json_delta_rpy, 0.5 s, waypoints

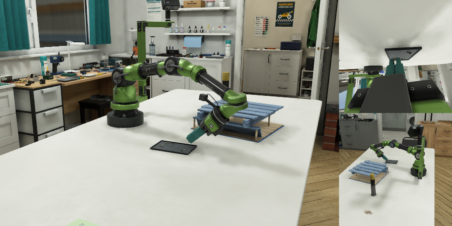R 409 -196 42, -74 -5 -67, 14 -99 -9, 6. Camera 847 -1303 430, -42 88 -24, 90 43 0

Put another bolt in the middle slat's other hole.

{"arm": {"position": {"x": 26.2, "y": 81.6, "z": 70.2}, "rotation": {"roll": 22.8, "pitch": -13.8, "yaw": 17.6}, "grip": 0.00}}
